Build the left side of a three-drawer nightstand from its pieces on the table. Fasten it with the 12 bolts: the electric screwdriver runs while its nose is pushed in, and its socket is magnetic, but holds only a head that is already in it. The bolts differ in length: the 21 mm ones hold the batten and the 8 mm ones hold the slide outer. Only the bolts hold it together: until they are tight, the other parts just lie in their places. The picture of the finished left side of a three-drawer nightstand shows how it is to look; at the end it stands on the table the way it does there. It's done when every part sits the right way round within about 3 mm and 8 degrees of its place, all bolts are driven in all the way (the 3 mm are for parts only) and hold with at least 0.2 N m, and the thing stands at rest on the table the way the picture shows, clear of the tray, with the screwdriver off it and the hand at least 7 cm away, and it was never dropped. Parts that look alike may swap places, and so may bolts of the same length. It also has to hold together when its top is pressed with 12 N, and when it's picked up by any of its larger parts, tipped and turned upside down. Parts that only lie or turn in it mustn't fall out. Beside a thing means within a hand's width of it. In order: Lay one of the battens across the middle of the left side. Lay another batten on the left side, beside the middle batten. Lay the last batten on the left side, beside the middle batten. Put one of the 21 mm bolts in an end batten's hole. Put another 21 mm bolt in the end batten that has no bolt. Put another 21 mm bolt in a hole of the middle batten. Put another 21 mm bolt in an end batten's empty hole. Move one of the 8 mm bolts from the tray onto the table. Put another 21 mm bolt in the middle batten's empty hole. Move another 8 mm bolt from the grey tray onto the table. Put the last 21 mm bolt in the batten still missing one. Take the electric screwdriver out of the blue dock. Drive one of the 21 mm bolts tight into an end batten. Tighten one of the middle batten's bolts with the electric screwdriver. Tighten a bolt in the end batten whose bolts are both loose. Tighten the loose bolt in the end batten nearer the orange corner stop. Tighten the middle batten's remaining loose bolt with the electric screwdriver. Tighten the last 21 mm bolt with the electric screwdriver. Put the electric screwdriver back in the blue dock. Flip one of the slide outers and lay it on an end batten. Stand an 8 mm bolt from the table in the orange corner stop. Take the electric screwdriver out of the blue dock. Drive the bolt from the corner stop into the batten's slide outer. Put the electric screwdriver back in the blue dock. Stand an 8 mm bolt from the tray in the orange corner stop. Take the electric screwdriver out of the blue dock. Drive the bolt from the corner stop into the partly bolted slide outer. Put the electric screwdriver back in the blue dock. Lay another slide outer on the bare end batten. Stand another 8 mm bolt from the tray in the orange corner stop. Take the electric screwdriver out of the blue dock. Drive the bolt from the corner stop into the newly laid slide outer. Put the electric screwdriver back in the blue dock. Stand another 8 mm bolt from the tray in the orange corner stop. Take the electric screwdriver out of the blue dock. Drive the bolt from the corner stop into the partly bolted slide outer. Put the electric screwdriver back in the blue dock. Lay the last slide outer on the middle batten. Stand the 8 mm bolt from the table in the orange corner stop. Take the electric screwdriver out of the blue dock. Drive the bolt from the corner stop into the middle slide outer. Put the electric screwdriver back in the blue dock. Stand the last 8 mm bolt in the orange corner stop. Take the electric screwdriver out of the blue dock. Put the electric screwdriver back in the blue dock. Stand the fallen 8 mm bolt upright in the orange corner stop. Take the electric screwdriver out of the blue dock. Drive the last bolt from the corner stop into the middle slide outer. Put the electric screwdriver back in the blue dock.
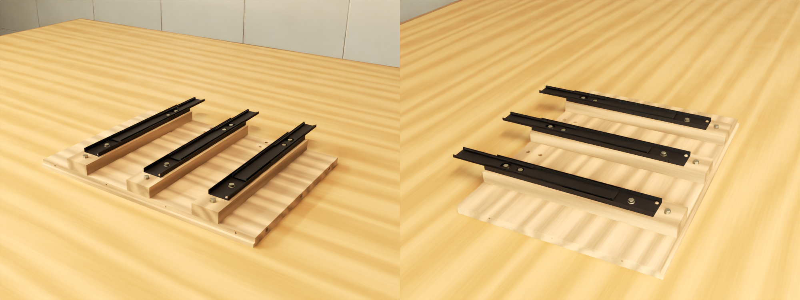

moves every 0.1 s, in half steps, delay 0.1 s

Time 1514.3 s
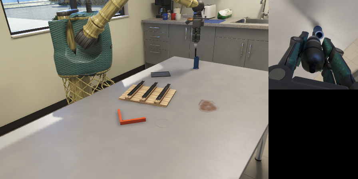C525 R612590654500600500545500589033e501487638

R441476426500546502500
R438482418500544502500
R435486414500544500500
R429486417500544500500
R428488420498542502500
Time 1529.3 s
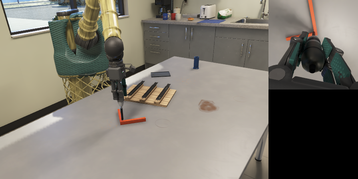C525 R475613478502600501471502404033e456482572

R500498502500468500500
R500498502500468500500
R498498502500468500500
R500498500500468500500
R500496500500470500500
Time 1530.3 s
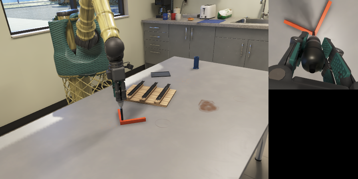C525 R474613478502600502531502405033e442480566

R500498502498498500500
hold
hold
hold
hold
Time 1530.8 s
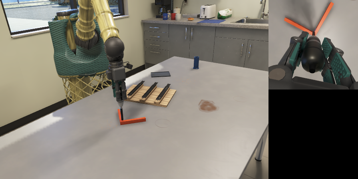C525 R474613478502600503535502406033e441480566

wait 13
R498496502
hold
R500498502
hold
R500500502
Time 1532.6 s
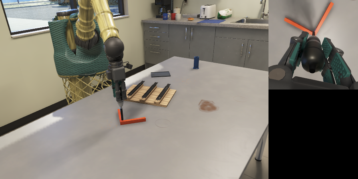C525 R474613478502600502535502406033e441480566

R500500502
R500496502
hold
hold
hold
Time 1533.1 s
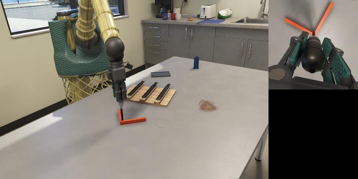C525 R474613478501600502535502406033e442480566

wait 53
R500494502
R500492502
R500488502
R500486502
R500482502
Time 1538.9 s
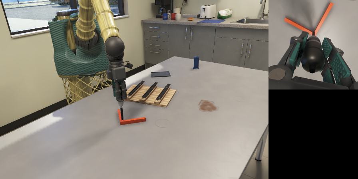C525 R475612478501600502535502406033e442480567

R503478504
R505472509500504500500
R509468519500510500500
R515468534500514500500
R521468547500518502500
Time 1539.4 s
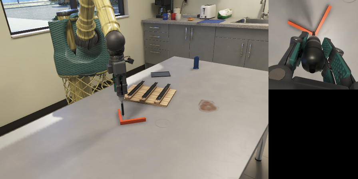C525 R477605482502600502529501404033e444476573

R527472561500522502500
R533476572500526500500e529472558
R538482583502528500500
R544486593502530500500
R549490598500530500500
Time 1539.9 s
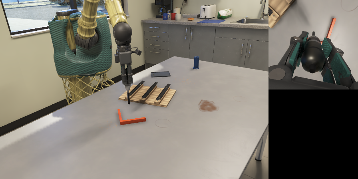C525 R486600503502600502504502400033e454468591

R548492596500530500500
R548500592502530500500e541490577
R551508590502532500500
R549514584502530500500
R540516581500528500500
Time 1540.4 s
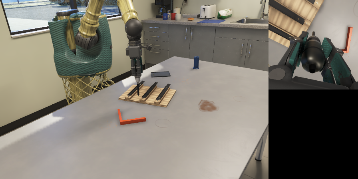C525 R500602528502600501475502403033e467466613

R530518570500524500500
R524518555500520500500
R518516538502514498500e513502520
R511512523502510500500
R504506512500506500500
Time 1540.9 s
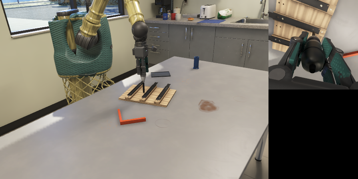C525 R506607541502600501458502409033e474468624

hold
hold
hold
hold
hold
hold
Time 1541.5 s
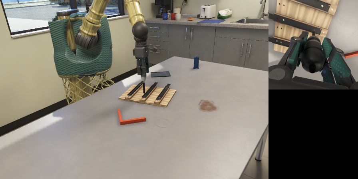C525 R506608542502600501458502409033e475468624

hold
hold
hold
hold
hold
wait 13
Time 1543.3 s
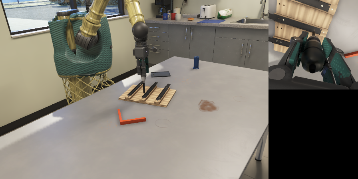C525 R506608542502600501458502409033e475468624

hold
hold
hold
hold
hold
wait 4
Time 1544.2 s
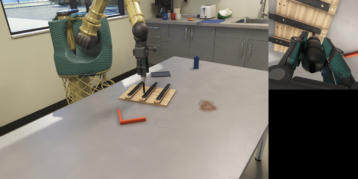C525 R506608542502600501458502409033e475468624

hold
hold
hold
hold
hold
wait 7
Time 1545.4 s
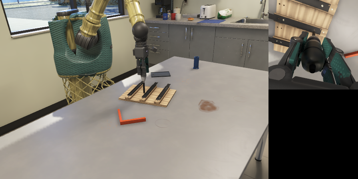C525 R506608542502600501458502409033e475468624

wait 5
R502500500500502500500
R504502497
R505504495
R507506493500500498500
hold
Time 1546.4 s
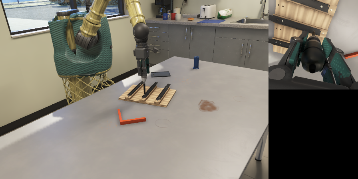C525 R507609541503600501457502410033e476469622

hold
hold
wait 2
R500498500
hold
hold
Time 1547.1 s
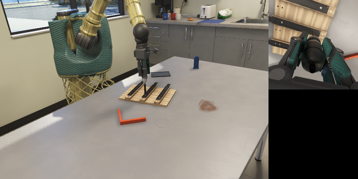C525 R508609540503600501457502410033e476469622

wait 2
R500498502
R498500502
R498500500502500500500
R500500500
hold
R502500502
hold
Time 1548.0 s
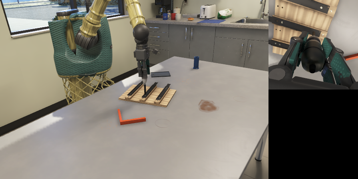C525 R508610540503600502457503410033e476469621

hold
R498500500
hold
R498500502
R498500502
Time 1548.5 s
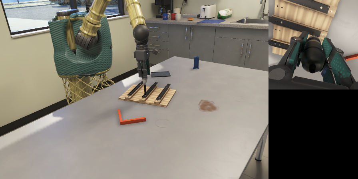C525 R508611540503600502457503410033e476469620

hold
R500500502
hold
R500498502
hold
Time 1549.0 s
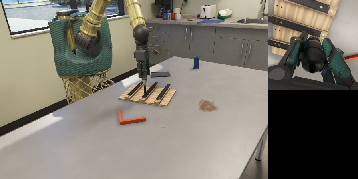C525 R507611541503600502457503410033e476470621

hold
hold
hold
hold
hold
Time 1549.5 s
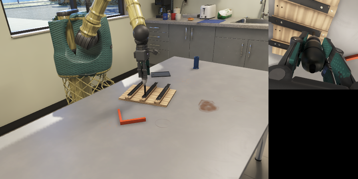C525 R507611541503600502457503410033e476470621

hold
hold
hold
hold
hold
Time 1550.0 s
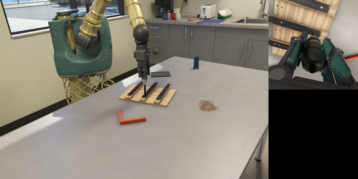C525 R507611540503600502457503410033e476470621

hold
hold
hold
R500498500
R500500498
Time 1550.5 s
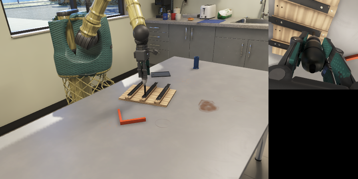C525 R507611540503600502457503410033e476470620

hold
R500502500
R500504502
R499504504
hold
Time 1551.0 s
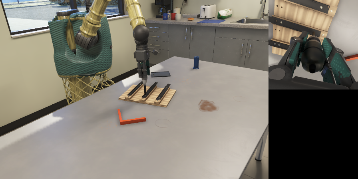C525 R507611540503600502457503410033e476470620

R498504502
hold
hold
R498504500
hold
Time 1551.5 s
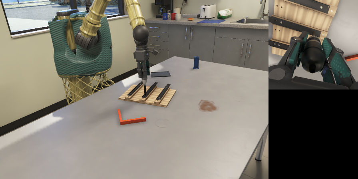C525 R507611540504600501457503410033e476469620

R500506500500500502500
hold
R502504500
hold
R500506500
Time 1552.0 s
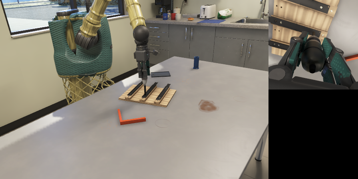C525 R508612540503600502457503410033e477470620

R500506502
R500506502
hold
R498506502
R496506503
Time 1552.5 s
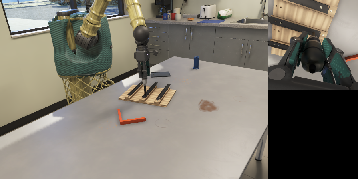C525 R508612540503600501457502410033e477470620

hold
hold
R498506500
hold
hold
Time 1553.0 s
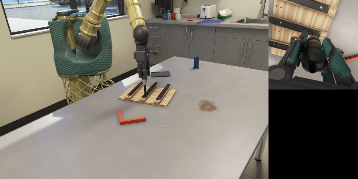C525 R507612540504600501457503410033e476470620

R500506500
hold
hold
hold
hold
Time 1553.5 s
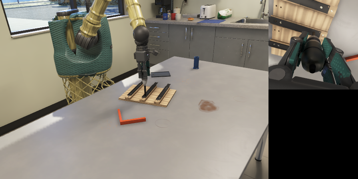C525 R507612540503600502457503410033e476470620

hold
hold
hold
hold
R500506500
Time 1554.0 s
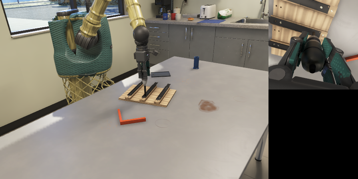C525 R507612540503600502457503410033e476470620

hold
hold
R498504502
hold
hold
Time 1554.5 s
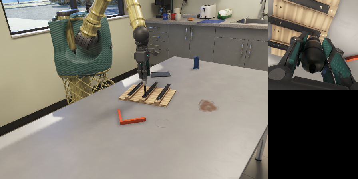C525 R507613540503600502457503410033e477470620

hold
hold
hold
R498506500
hold
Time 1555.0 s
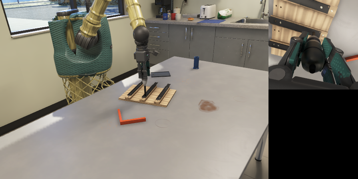C525 R507613540503600501457503410033e477470619

hold
hold
hold
hold
hold
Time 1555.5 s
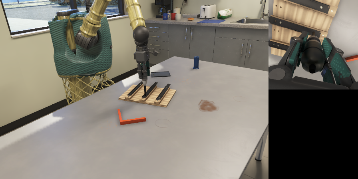C525 R507613540503600502457503410033e477470619

hold
hold
hold
hold
hold
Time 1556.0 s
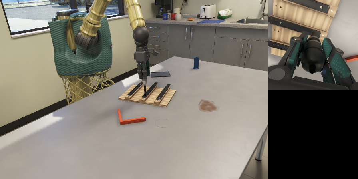C525 R507613540504600502457503410033e476470619

hold
hold
hold
hold
hold
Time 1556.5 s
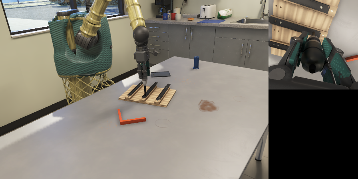C525 R507613540504600502457503410033e476470619

hold
R498504502500498502500
R498502502500496502500
R498498500500494502500
R498498500
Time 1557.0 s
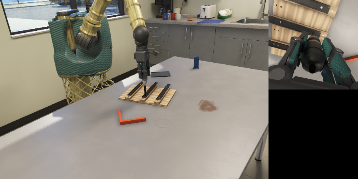C525 R507612540503600501459503409033e476470619

R498498500
R500494500
R500488500
R500484500
R498484500
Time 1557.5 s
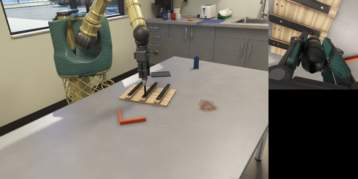C525 R508611540503600502460503409033e476470620

R500490502
hold
hold
hold
hold
hold
